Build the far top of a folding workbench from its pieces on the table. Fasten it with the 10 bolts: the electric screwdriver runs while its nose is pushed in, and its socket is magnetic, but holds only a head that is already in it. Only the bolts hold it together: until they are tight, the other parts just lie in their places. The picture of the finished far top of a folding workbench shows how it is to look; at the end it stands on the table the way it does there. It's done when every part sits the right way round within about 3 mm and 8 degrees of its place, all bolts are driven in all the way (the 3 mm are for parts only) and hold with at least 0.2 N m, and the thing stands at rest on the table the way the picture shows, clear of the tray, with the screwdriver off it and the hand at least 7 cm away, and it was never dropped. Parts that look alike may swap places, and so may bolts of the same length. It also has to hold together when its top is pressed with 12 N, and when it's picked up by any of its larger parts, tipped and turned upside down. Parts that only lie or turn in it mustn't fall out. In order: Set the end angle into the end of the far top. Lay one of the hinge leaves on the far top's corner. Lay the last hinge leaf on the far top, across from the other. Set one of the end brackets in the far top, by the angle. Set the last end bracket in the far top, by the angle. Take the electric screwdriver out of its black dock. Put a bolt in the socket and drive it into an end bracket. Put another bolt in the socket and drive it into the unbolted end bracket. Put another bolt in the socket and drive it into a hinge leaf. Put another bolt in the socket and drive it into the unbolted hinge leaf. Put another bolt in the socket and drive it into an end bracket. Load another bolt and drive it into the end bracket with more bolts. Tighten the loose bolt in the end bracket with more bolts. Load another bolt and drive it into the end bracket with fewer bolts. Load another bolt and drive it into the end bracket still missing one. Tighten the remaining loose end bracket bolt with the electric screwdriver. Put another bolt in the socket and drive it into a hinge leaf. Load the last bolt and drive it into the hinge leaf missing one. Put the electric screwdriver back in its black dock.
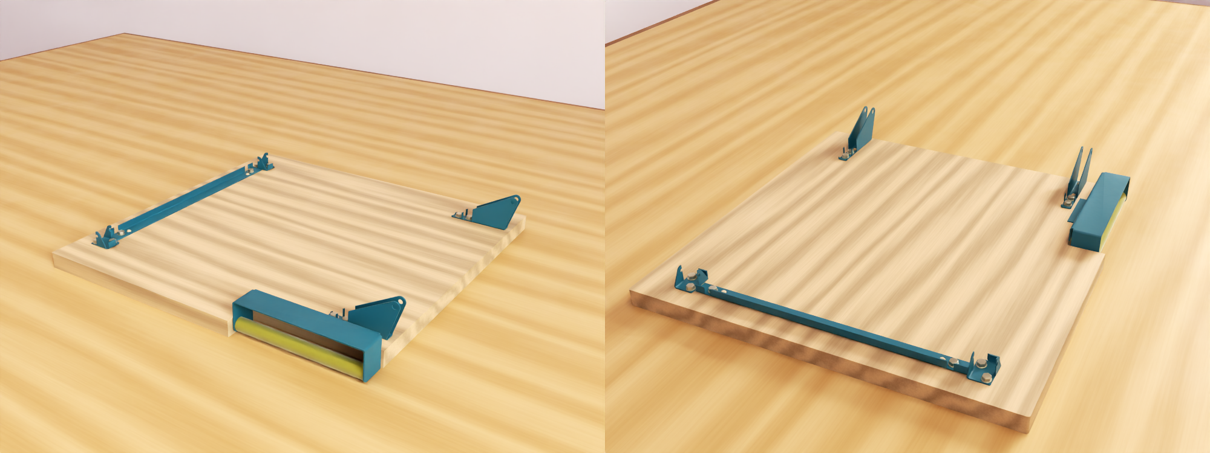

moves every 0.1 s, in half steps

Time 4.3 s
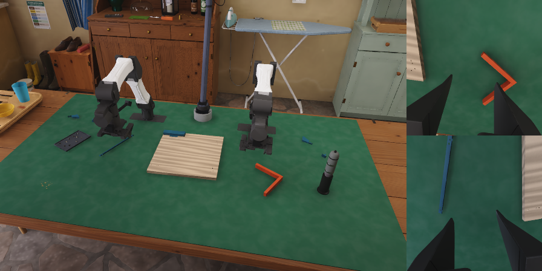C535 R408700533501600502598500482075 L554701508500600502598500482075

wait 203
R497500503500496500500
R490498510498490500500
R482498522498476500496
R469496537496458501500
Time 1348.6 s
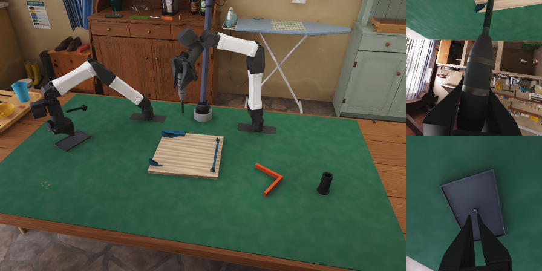C535 R334719564496600499575502433012 L473647543453551428584501446035

R499502494500528500503
hold
R498502500500504500496
R497502503
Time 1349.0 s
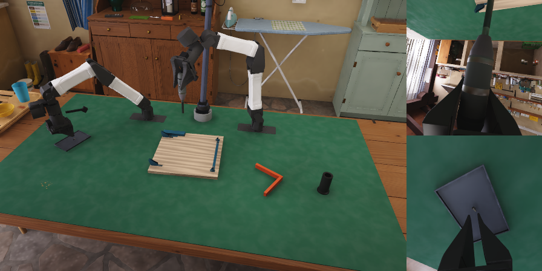C535 R334719563495600499566502425011 L473647543453551428584501446035

hold
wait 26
R500506498500490498500
R503514493502472498500
R503522493502462500500
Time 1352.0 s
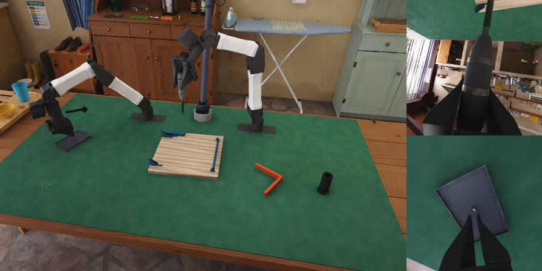C535 R334720563496600499571502429011 L473647543453551428584501446035

R502530491502460500500
R505532495502468500500
R503528497
R502524500
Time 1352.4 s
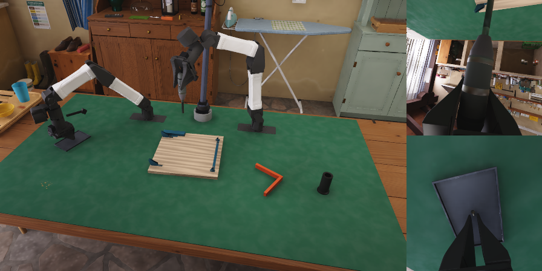C535 R335724562496600499583503444011 L473647543453551428584501446035

R502518500
hold
R502510500500500498489
hold
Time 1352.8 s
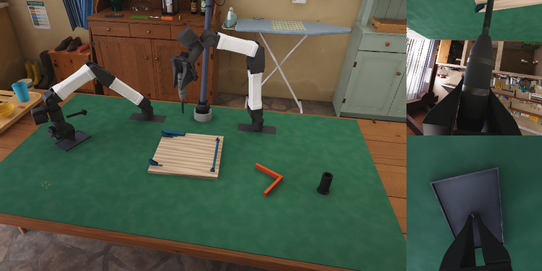C535 R335725562496600499583503444005 L473647543453551428584501446035

hold
hold
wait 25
R502506500
R500492500500500500500
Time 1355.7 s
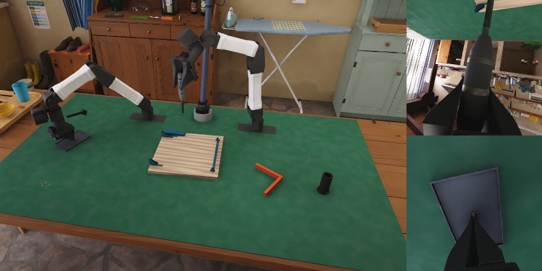C535 R335725562496600498583502444001 L473647543453551428584501446035

R498476500
R498456498498500502500
R501440494
R508428488496500501500
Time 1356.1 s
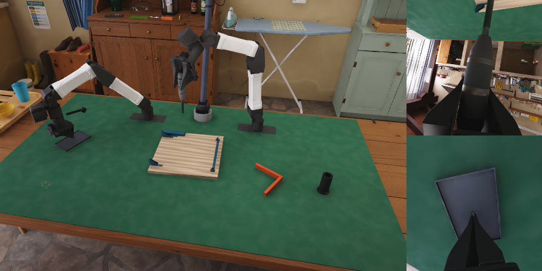C535 R335720562496600499583502444001 L473647543453551428584501446035

R520426481495502497500
R545438463490504494500
R572454445488506490500
R589466431485510487500
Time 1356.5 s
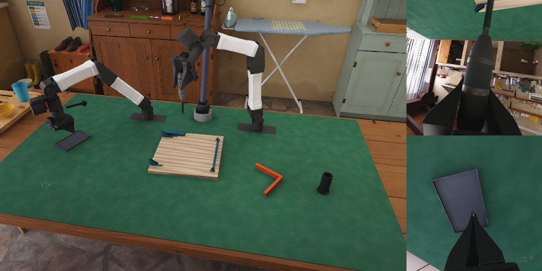C535 R341710557500600495582497442001 L473647543453551428584501446035

R601476429484510483500
R610480433486512481500
R615482438487512478500
R619482443489512476500
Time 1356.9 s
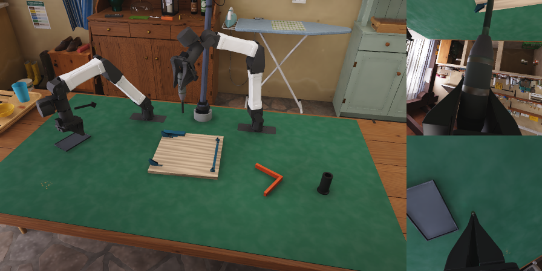C535 R359706545510598486577483438001 L473647543453551428584501446035

R621482447491510475500
R623482453492510475500
R624482458496510472500
R626480466497510470500
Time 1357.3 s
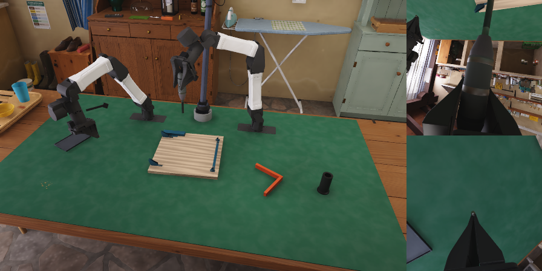C535 R380704536524595480569469434001 L473647543453551428584501446035

R627480470499510469500
R628480478503510469500
R630480486507510468500
R631480492511510467500
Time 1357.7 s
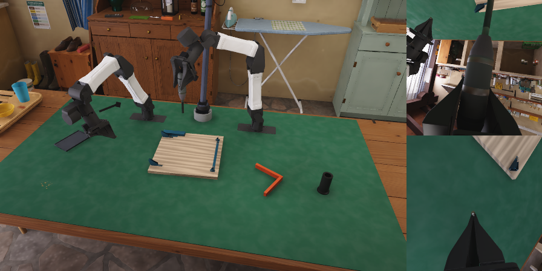C535 R402701532540589480558458430001 L473647543453551428584501446035

R633478498513510466500
R632476506517510466500
R632476514519510465500
R629476521523508464500
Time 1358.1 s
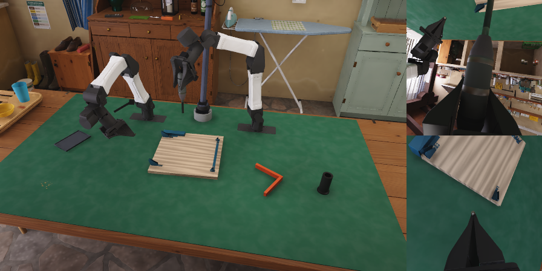C535 R425697533557581485544455422001 L473647543453551428584501446035

R629476527529508465500
R626476534534508466500
R624476540538506467500
R619476550542506466500
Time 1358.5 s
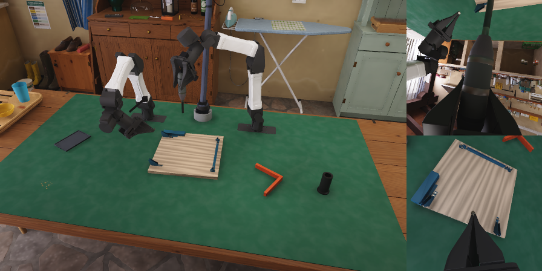C535 R447693538572569497532463413001 L473647543453551428584501446035

R617474556544506468500
R613474565549504471500
R603474568550502475500
R589478562545500480500
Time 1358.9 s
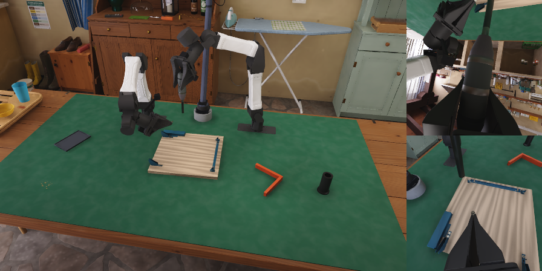C535 R466689548583554512524484404001 L473647543453551428584501446035

R573484552533500484500
R550490534521500491500
R531496520
R516498509
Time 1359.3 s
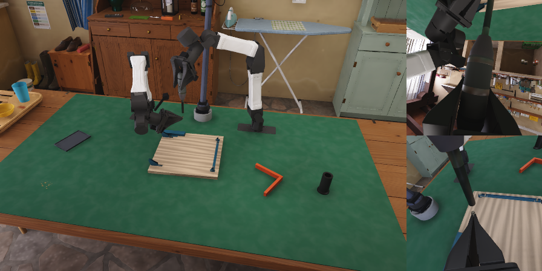C535 R476687554586546520524498403001 L473647543453551428584501446035

R507498505500500498500
hold
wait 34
L495466495
R500498502 L492474502495498515500
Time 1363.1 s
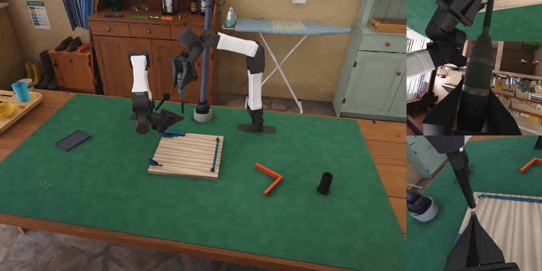C535 R477688555587546520524498403001 L473647544453551428584501446035

R500498500500500500500 L490484502495500515500
L490490502
L492484500
L493474497496498517500
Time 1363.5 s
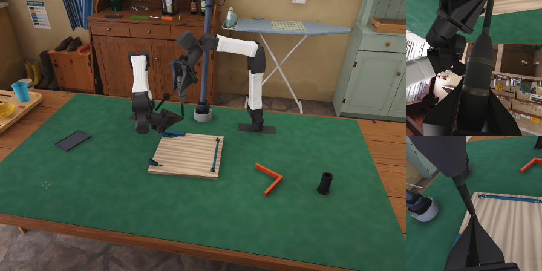C535 R477688555587546520524498403001 L473651544453552429584501445035

R502496500500500498500 L495470497496498517500
R502490500499500496500 L496474499497500515500
R502484498501502494500 L498480498496500511500
R504482499500502492500 L498484500496500509500
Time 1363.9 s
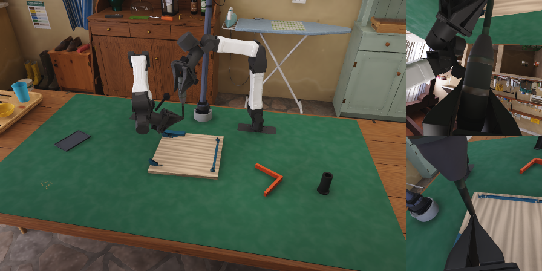C535 R477687555587545520523498403001 L473652545453552429584501445035

R506480499 L500486498498498509500
L502486498
L502486502
L503486503
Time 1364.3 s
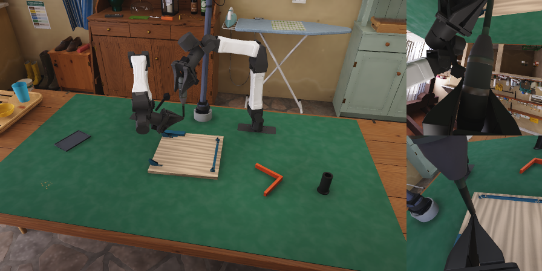C535 R477687555587545520523498403001 L474652545453551428584501446035

R503480497501502485500 L504488499
R502480498504502472500 L501492496498498502500
R504480499509502457500 L495496497498506502500
R506480501514502450500 L488496503500528502500
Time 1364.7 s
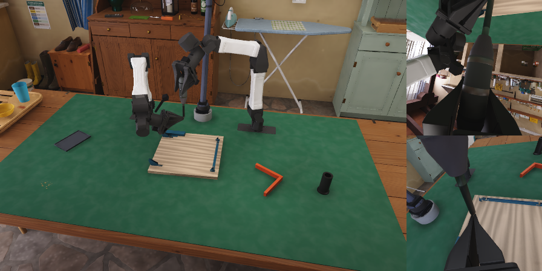C535 R477688555590538521523498403001 L474652544452551428584501445035

R506480501512502454500 L485494505500548502500
R503476495509504465500 L483492508499560504500
R501476494 L484488512497564507500
L487488513497564507500
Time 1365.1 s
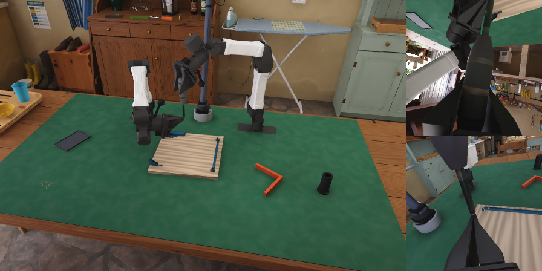C535 R478688556595521523524498403001 L472654546433553448562502422035

L487488513497564507500
L487488513499564504500
L488488513499564504500
L491486514497564507500
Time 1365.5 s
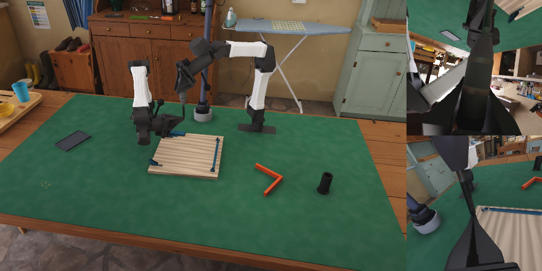C535 R478688556595521523524498403000 L470654549419554478529504404035

L495486513497566507500
L497486513497566507500
L498486511497556507500
L498486502497536507500
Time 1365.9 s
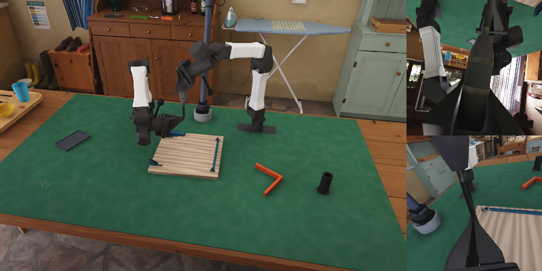C535 R478688556595521523524498403001 L470654553416553511491506401035

R501480494502504491500 L497484495
R501486496503504493500 L494476489494504510500
R502490500503502495500 L493468487492500512500
R500494498502502498500 L493464487490500512500
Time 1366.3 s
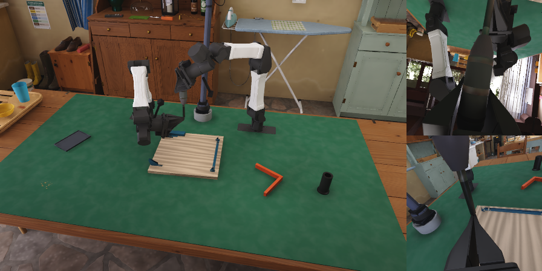C535 R478688555595521523524499403001 L470654553416552517484506401035

R500496502 L491462488
R502498502500500498500 L492462490491500514500
hold
L494460489489500515500
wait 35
